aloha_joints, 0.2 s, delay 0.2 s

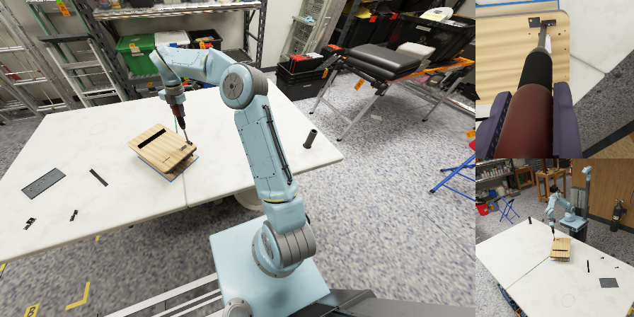R joints 2 45 42 63 -56 105 -132, 618 188 270, -11 2 -99, -72 -69 6, 34. Torso joints 452. Base. Camera 6 156 673, 59 -21 -78, -34 -94 0
[0.034, 0.780, 0.727, 1.099, -0.986, 1.825, -2.303, 0.48, 0.452, 0.000, 0.000, 0.000]

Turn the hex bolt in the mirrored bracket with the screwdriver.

[-0.008, 0.826, 0.694, 1.073, -1.023, 1.864, -2.316, 0.33, 0.450, 0.000, 0.000, 0.000]
